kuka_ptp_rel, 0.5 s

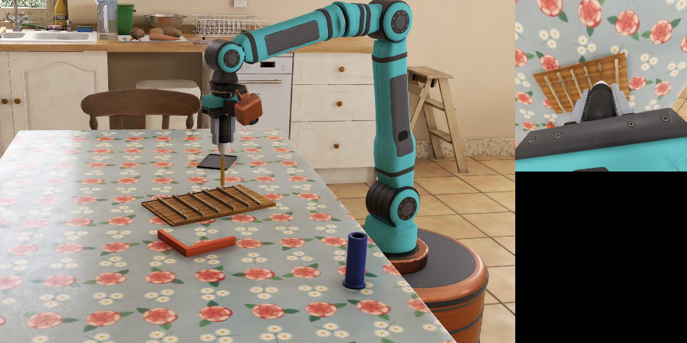R joints 12 4 99 0 76 -94, 684 -128 921, 0 0 -100, -99 14 0, 36. Base. Camera 1828 1266 1395, -64 -70 -30, -74 67 3

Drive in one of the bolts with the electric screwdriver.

PTP_REL {A1 0.03, A2 0.20, A3 0.89, A4 0.00, A5 -1.08, A6 -0.03}
GRIP(26.3)
